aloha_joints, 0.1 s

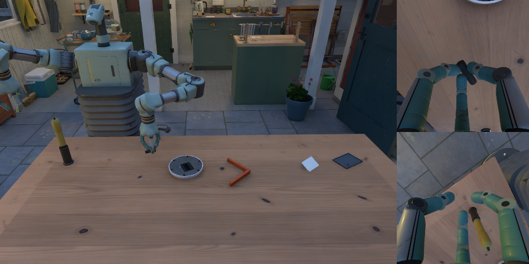R joints 121 43 -109 95 -113 131 65, 457 -291 1045, -18 -15 -97, -45 89 -5, 32, tips 0 -24 147, 21 12 147, -21 12 147. L joints 73 54 -78 109 -137 112 34, 465 289 822, 0 0 -100, 96 29 0, 11, tips 0 16 147, 9 -8 145, -9 -8 144. Torso joints 299. Base. Camera 1527 524 1545, -86 -1 -51, -1 100 -1
[1.273, 0.939, -1.359, 1.895, -2.386, 1.946, 0.595, 0.08, 0.000, 0.016, 0.147, 0.009, -0.008, 0.145, -0.009, -0.008, 0.144, 2.113, 0.753, -1.908, 1.666, -1.980, 2.291, 1.137, 0.23, 0.000, -0.024, 0.147, 0.021, 0.012, 0.147, -0.021, 0.012, 0.147, 0.299, 0.000, 0.000, 0.000]

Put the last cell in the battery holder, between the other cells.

[1.362, 0.995, -1.438, 1.803, -2.331, 1.875, 0.106, 0.00, 0.000, 0.009, 0.144, 0.007, -0.004, 0.142, -0.007, -0.004, 0.142, 2.112, 0.753, -1.908, 1.665, -1.979, 2.291, 1.137, 0.23, 0.000, -0.024, 0.147, 0.020, 0.012, 0.147, -0.021, 0.012, 0.147, 0.299, 0.000, 0.000, 0.000]
